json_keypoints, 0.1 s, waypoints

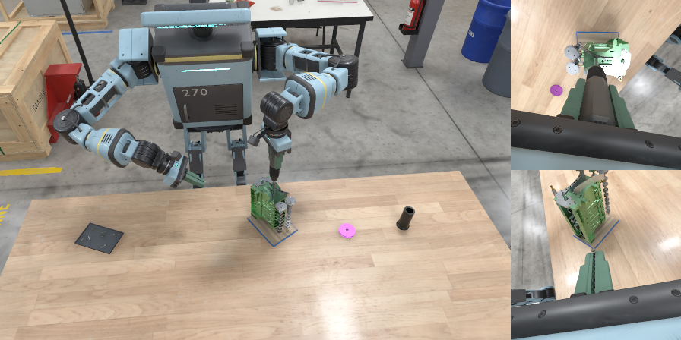R 456 -38 225, 14 80 -58, 98 -18 -1, 2. L 496 207 347, 0 1 -100, -94 -34 0, 31. Base. Camera 1338 77 1191, -69 6 -72, 9 100 0
{"right": {"points": [439.2, -133.6, 294.7, 445.1, -35.7, 224.8, 466.4, -39.5, 224.6]}, "left": {"points": [495.7, 206.2, 466.9, 471.7, 198.6, 346.9, 519.3, 216.1, 347.0]}, "base": [0.0, 0.0, 0.000]}

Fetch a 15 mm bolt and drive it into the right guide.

{"right": {"points": [440.0, -133.3, 295.2, 446.5, -35.9, 224.7, 466.2, -39.4, 224.5]}, "left": {"points": [494.4, 208.1, 463.7, 485.6, 204.6, 343.6, 504.4, 211.5, 343.7]}}
